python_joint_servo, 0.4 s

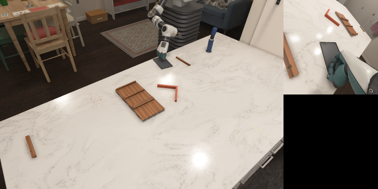R joints 11 50 82 22 -71 57, 439 -618 0, -3 6 -100, 52 -85 -7, 0, tips 18 39 105, 19 53 107, 6 44 66, -10 41 59, -21 40 54. Torso joints 276. Base. Camera 1414 -1541 832, -60 43 -67, 59 81 -1
arm.servo_j([0.189, 0.870, 1.427, 0.387, -1.234, 0.998])
arm.gripper.move(0.000)
arm.move_thumb(0.018, 0.039, 0.105)
arm.move_index(0.019, 0.053, 0.107)
arm.move_middle(0.006, 0.044, 0.066)
arm.move_ring(-0.010, 0.041, 0.059)
arm.move_little(-0.021, 0.040, 0.054)
torso.move(0.276)
base.move(0.000, 0.000, 0.000)

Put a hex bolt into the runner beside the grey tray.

arm.servo_j([0.187, 0.882, 1.440, 0.396, -1.245, 1.005])
arm.move_index(0.019, 0.051, 0.106)
arm.move_middle(0.006, 0.044, 0.067)
arm.move_ring(-0.010, 0.041, 0.060)
